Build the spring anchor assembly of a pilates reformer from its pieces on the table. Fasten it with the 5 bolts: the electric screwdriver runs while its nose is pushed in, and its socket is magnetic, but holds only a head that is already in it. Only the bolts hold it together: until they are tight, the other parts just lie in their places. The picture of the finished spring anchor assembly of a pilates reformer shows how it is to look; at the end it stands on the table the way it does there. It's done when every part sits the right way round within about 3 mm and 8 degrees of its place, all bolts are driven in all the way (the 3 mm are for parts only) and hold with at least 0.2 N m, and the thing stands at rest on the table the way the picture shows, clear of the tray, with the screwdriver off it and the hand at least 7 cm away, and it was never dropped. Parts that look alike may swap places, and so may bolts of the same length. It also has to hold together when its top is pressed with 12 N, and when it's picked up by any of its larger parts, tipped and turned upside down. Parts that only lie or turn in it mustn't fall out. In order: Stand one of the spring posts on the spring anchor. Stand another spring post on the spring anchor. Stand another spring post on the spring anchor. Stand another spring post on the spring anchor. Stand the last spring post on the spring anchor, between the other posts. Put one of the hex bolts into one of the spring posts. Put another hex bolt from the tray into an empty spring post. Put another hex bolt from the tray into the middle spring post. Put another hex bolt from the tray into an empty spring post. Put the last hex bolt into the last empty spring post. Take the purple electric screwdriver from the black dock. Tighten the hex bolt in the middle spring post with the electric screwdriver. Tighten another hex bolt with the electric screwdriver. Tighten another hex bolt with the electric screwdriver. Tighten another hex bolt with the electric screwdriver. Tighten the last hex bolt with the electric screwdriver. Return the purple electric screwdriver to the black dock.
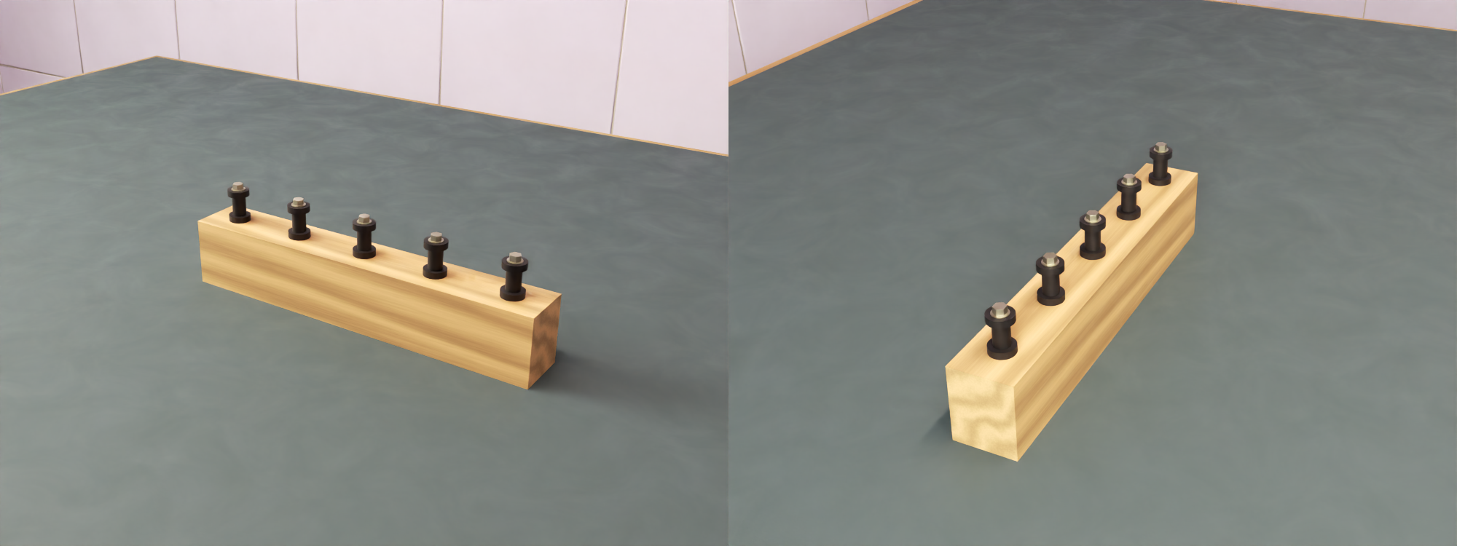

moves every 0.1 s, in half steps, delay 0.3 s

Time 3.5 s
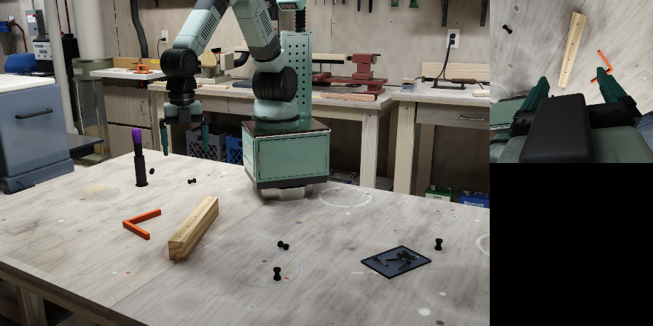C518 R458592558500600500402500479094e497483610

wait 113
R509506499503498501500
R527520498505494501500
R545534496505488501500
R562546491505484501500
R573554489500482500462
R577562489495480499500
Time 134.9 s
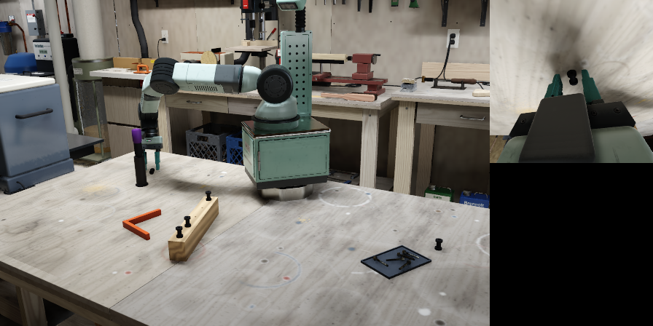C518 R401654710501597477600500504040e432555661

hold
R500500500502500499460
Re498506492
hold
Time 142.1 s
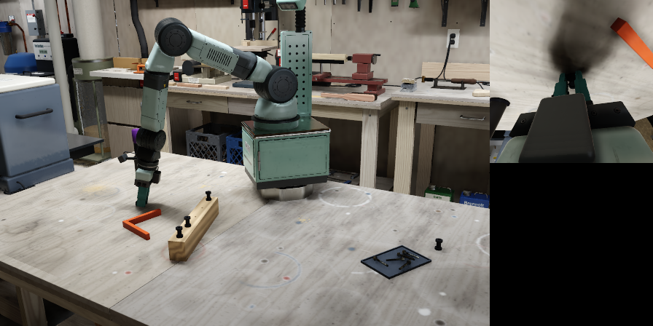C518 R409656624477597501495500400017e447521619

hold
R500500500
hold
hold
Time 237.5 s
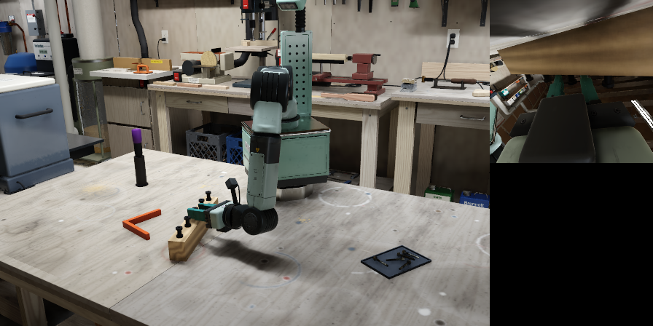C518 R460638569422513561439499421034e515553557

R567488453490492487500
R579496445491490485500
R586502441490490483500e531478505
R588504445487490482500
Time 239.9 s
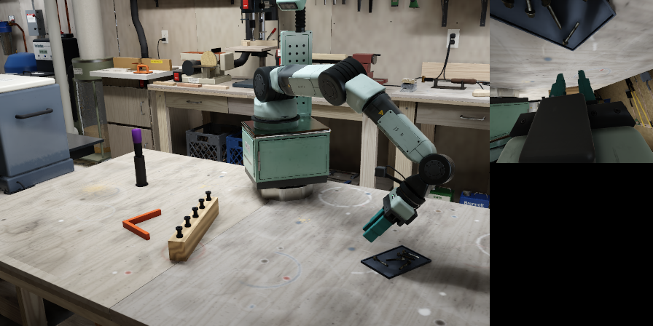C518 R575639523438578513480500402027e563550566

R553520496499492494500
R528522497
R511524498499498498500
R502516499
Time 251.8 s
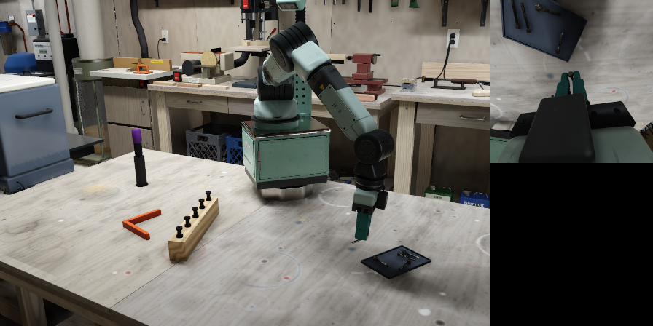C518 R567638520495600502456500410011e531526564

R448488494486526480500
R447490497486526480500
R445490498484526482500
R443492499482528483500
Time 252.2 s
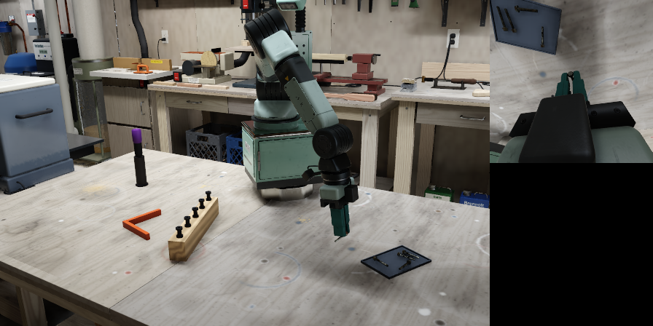C518 R554636520512599490439500420011e515518568

R442492500482530485500
R437490500481530488500
R436488502481530488500
R437488503482530490500
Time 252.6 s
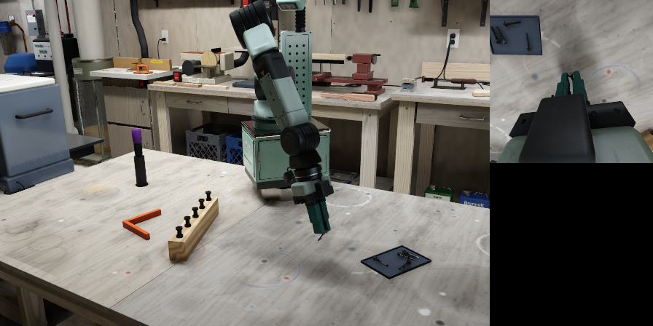C518 R542634519522594474424500435011e505512573

R435488504483530491500
R433490505483532491500
R433490505482532494500
R436492506484532496500
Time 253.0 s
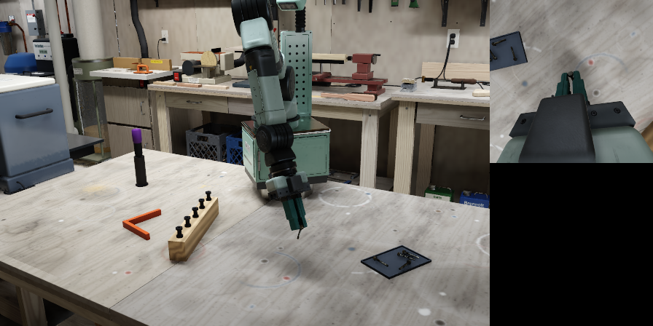C518 R528631519522587456411500455011e505506578

R436492506485534498500
R431490506486534499500
R431488509486534499500
R433490512486534499500
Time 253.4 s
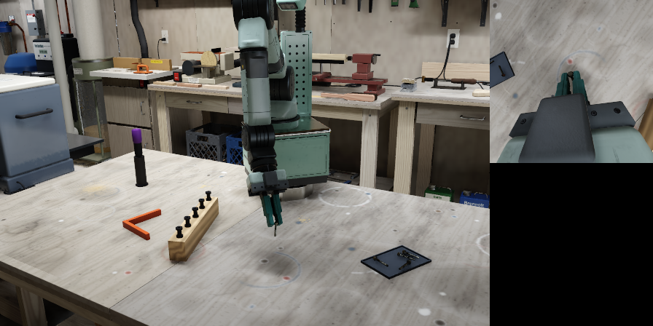C518 R513629521513580441402500478011e506504579

R434492514488536500500
R433494517489536502500
R433496517490536503500
R432496520490536503500
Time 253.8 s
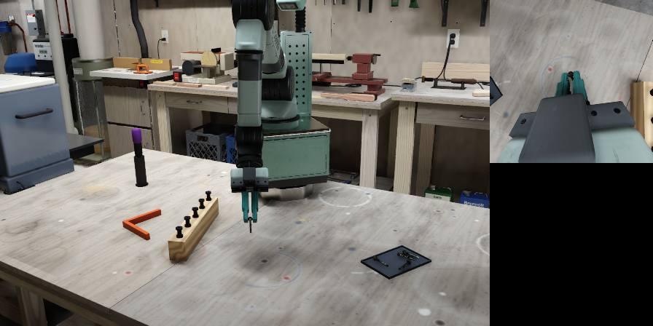C518 R498627523497573432400500505011e506504579

R432496522492536502500
R431496525495538503500
R430496528495538503500
R434496526495536503500
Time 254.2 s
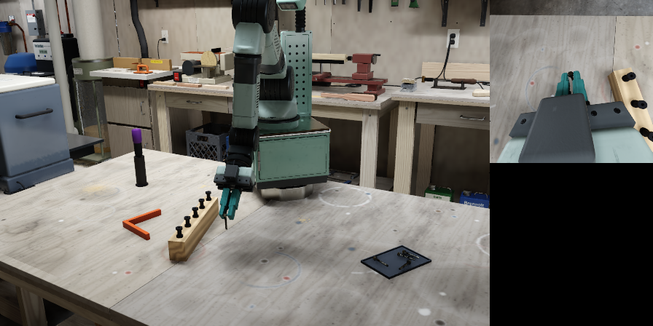C518 R483625527477568430405499531011e506505578

R434496526498538504500
R442498523499536503500
R448500522498532501500
R455502518498528501500
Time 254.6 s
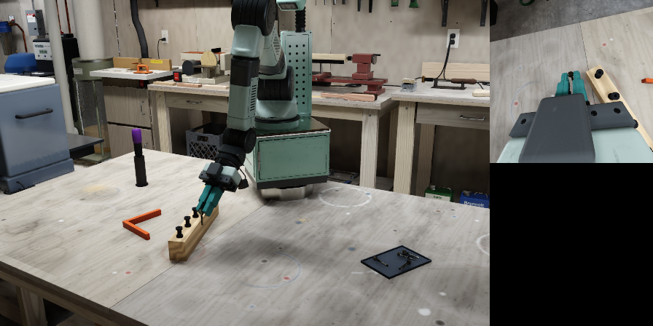C518 R470624532459565436416499554011e506506578

R464506514500522500500
R476512510500514500500
R486514504500508500500
R494510501
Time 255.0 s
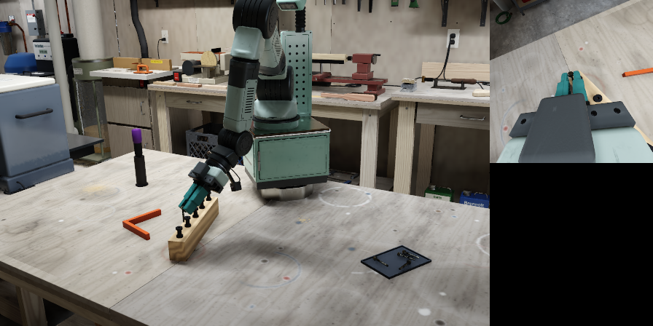C518 R457625537442563449433499574011e507508576

hold
hold
hold
hold
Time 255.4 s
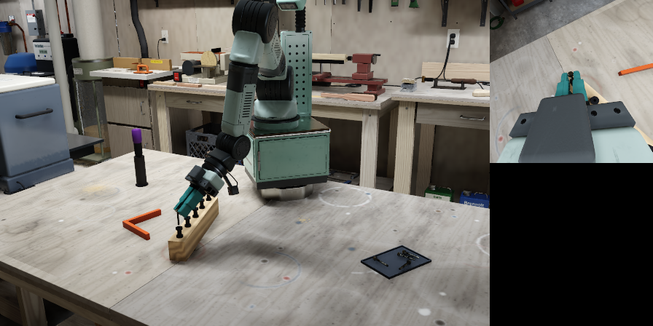C518 R454627538439563452437499578011e507510574

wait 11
R500504500
R500506500
R503504501
R503502501
R500504500
hold
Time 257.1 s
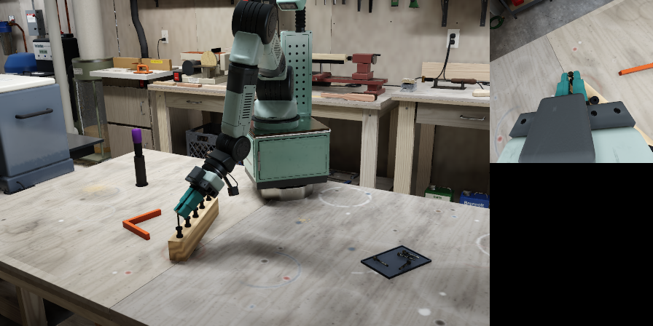C518 R454628538440563452437499578011e506511574

hold
R500502500
hold
R500502500
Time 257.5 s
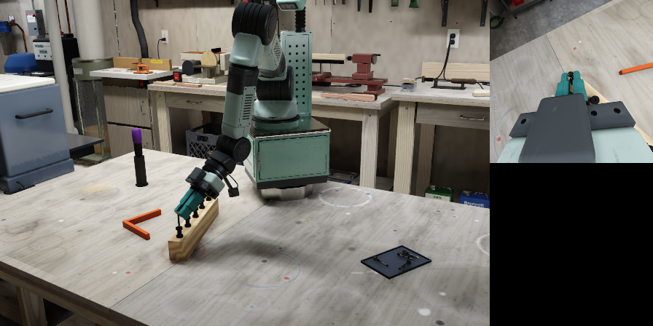C518 R454628538440563452437499578011e506511574

R500502500
R500504500
R500504500
R500506500
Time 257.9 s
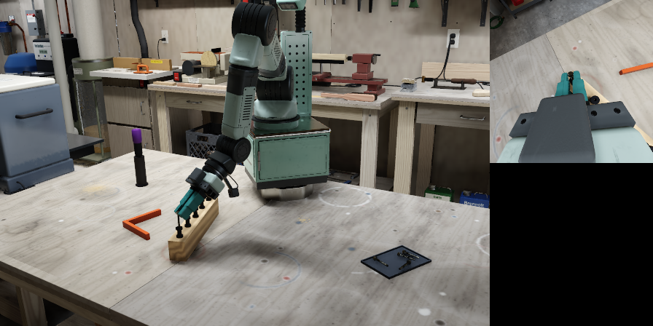C518 R454629538440563452437499578011e506512573

R500506500
R502508499
R500510500
R500510500
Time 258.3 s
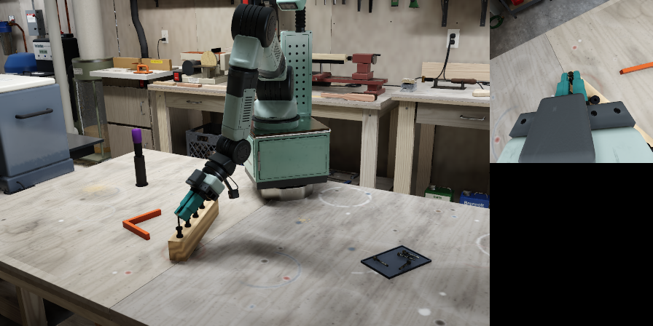C518 R454630538440564452437499578011e506513573

R498508501
R499508503
R501508502
R500508500
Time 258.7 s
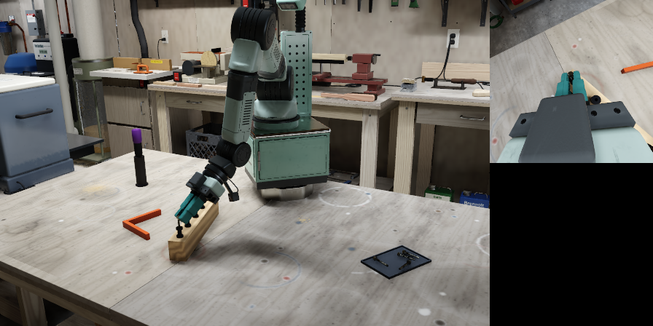C518 R454632538440563452437499578011e506515572

R500508500
R501506502
R500506500
R500506500
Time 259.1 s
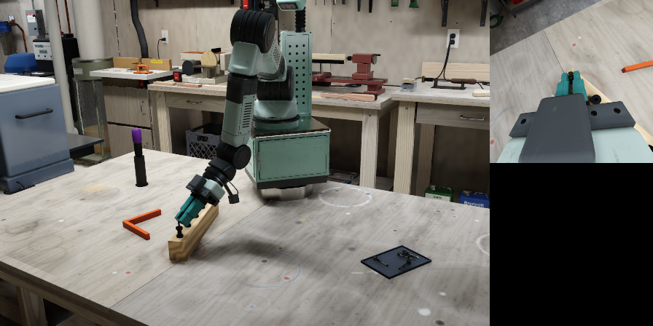C518 R454634538440563452437499578011e505516571

R500504500
R500502500
hold
hold
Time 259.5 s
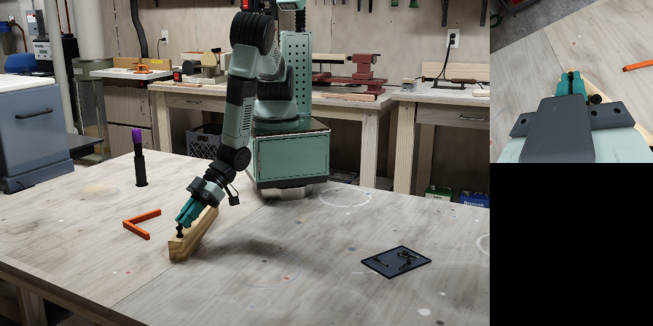C518 R454635538440563452437499578011e505517570

hold
hold
hold
R500500500500500500515
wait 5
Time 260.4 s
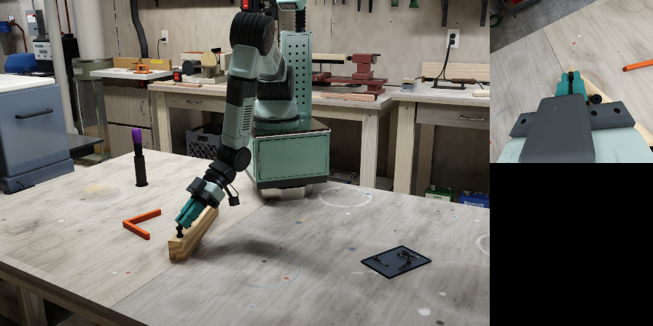C518 R454635538440563452437499578013e505518570

hold
hold
hold
hold
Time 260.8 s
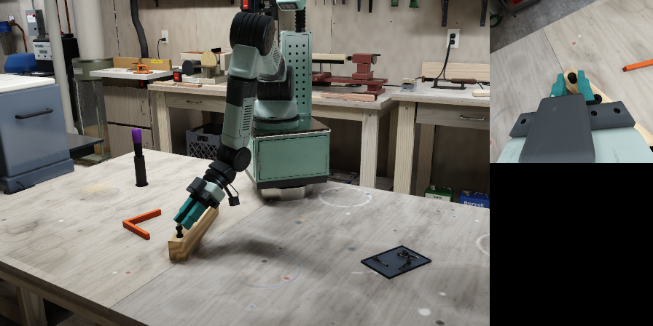C518 R454635538440563452437499578026e505518570

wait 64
R507492500502498499500
R518480499503494498500
R535476495506488494500
R550482493510480489500
R559490490512474486500
R564494487516472484500
R569498486517472485500
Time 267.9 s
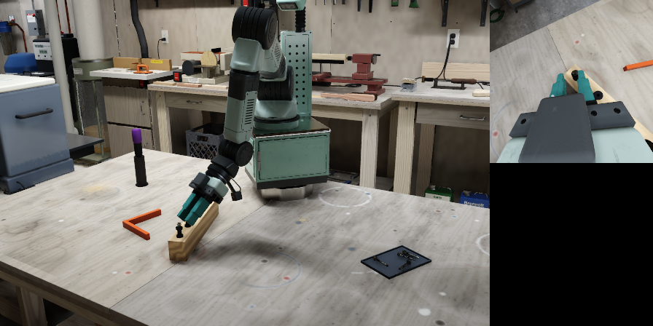C518 R458632538443566451433499575026e507513573

R571500490518470487500
R570502493519468489500
R562500495517470490500
R564500494517470490500
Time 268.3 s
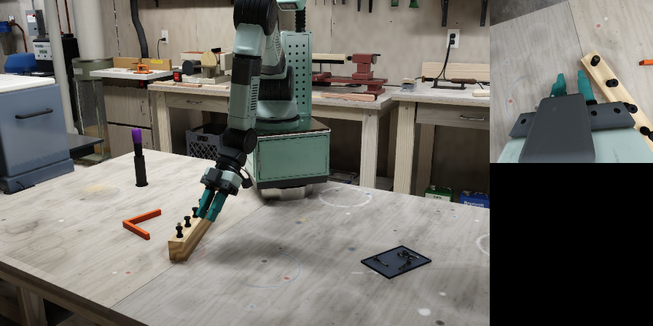C518 R472630535461577449420499559026e508505578

R563502492518470491504
R565504489519468493500
R564504490520468495500
R560502492520470495497
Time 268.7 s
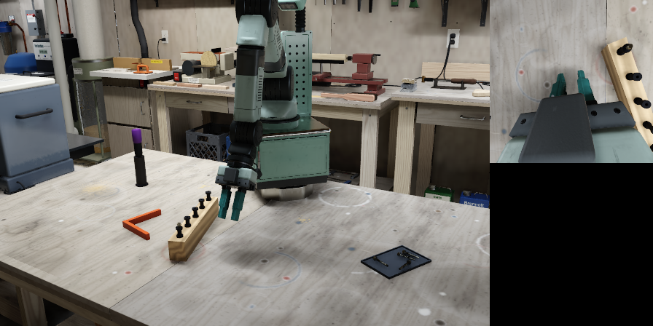C518 R487630534479586453408499539026e509501581

R557500494519470496500
R558500495520468498500
R559502497518468499500
R562504495519468500500
